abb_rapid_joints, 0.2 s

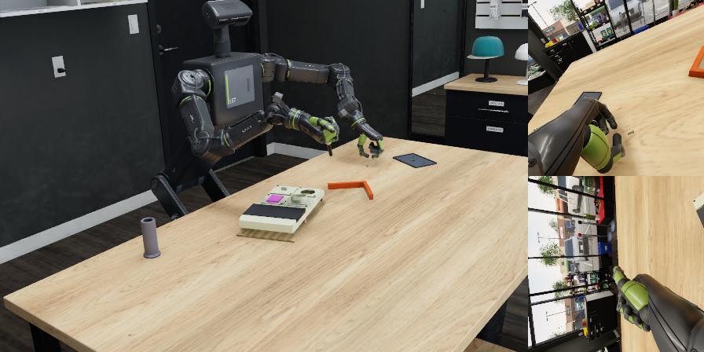R joints 52 28 -24 78 29 -39 144, 751 -256 297, 78 56 27, 58 -51 -64, 0, tips 57 99 78, 22 32 66, 5 28 63, -11 27 62, -28 38 71. L joints 76 50 -95 101 39 -51 87, 567 194 24, 9 -24 -97, -98 -20 -4, 1, tips 18 -35 107, 18 -59 108, 6 -43 74, -10 -40 66, -21 -39 59. Torso joints 336. Base. Camera 1712 -1724 731, -62 71 -32, 76 64 -6
T_ROB_R: MoveAbsJ [52.2,28.5,-23.6,78.0,29.5,-39.2,143.6], vmax, fine, tool0;
T_ROB_R: g_MoveTo 0.0;
T_ROB_R: Set_thumb [56.5,98.9,78.2];
T_ROB_R: Set_index [21.9,31.6,65.7];
T_ROB_R: Set_middle [5.0,27.9,63.1];
T_ROB_R: Set_ring [-11.5,26.9,62.1];
T_ROB_R: Set_little [-27.7,38.2,70.9];
T_ROB_L: MoveAbsJ [75.7,49.8,-94.8,100.6,39.2,-51.2,86.8], vmax, fine, tool0;
T_ROB_L: g_MoveTo 1.0;
T_ROB_L: Set_thumb [17.9,-35.2,106.6];
T_ROB_L: Set_index [18.5,-59.3,107.9];
T_ROB_L: Set_middle [5.8,-43.1,74.3];
T_ROB_L: Set_ring [-9.6,-40.0,65.7];
T_ROB_L: Set_little [-21.3,-39.1,59.3];
Set_torso [336.5];
Set_base [0.0,0.0,0.0];

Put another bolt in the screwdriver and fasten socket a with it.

T_ROB_R: MoveAbsJ [52.4,28.5,-23.6,78.0,29.6,-39.6,143.6], vmax, fine, tool0;
T_ROB_R: Set_thumb [57.2,98.9,78.2];
T_ROB_R: Set_index [21.5,34.8,61.6];
T_ROB_R: Set_middle [5.1,32.9,57.6];
T_ROB_R: Set_ring [-11.6,29.8,57.3];
T_ROB_R: Set_little [-27.7,38.5,69.3];
T_ROB_L: MoveAbsJ [75.2,49.4,-94.8,100.3,38.7,-51.2,87.2], vmax, fine, tool0;
T_ROB_L: g_MoveTo 0.9;
T_ROB_L: Set_thumb [17.8,-35.3,106.6];
T_ROB_L: Set_index [18.6,-59.7,107.7];
T_ROB_L: Set_middle [5.7,-43.2,74.5];
T_ROB_L: Set_ring [-9.6,-40.0,65.1];
T_ROB_L: Set_little [-21.2,-39.1,59.4];
